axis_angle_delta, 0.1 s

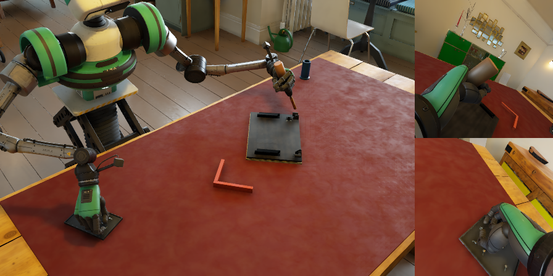R 540 -303 768, 15 17 -97, 71 -71 -1, 6, tips 17 32 106, 18 62 107, 6 43 74, -10 41 66, -22 39 60. L 513 473 953, 35 -91 -23, -90 -26 -34, 0, tips 14 -47 121, 23 -43 123, 5 -46 123, -9 -34 66, -21 -36 66. Base. Camera 1409 -653 1720, -62 54 -58, 66 75 0

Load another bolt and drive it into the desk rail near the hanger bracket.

right position: 0.1 0.0 -1.0; rotation: -0.27 -0.07 0.96 0.4; gripper: 0.6; thumb: 0.0 -0.1 0.0; index: 0.0 0.0 0.0; middle: 0.0 0.0 0.0; ring: 0.0 0.0 0.0; little: 0.0 0.0 0.0
left position: 0.0 0.0 0.1; rotation: 0.99 0.16 0.00 0.4; thumb: -0.1 -1.7 -0.8; index: -0.5 1.2 -0.7; middle: 0.0 1.1 -0.7; ring: -0.1 -0.3 -0.5; little: 0.0 -0.4 -0.7
base: 0.0 0.0 0.0
